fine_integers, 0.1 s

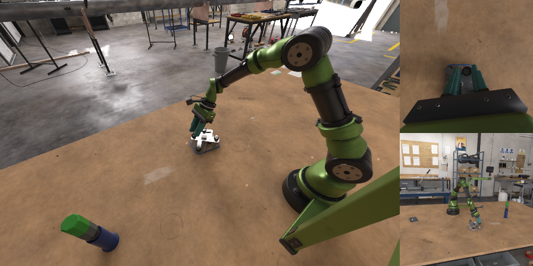R 453 179 76, 2 48 -88, 100 -5 -1, 27. Camera 46 452 550, 57 -42 -70, -59 -80 0
45302,17950,7582,-19877,-18969,-5023,2660

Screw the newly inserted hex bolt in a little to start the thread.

45316,18271,7296,-21554,-20550,-2288,2660
